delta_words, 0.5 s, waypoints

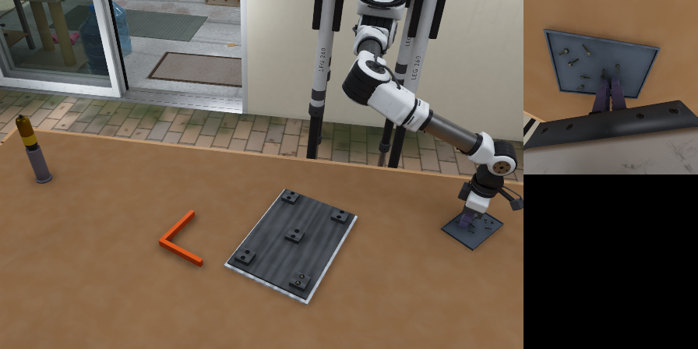R 549 895 875, -8 100 4, -49 0 -87, 6. Base. Camera 1671, 1 64 77, 100 -1 0

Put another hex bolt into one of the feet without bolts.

R left 20 up 30 tipnear 1 ccw 1 tipright 4 close 6 B500500500
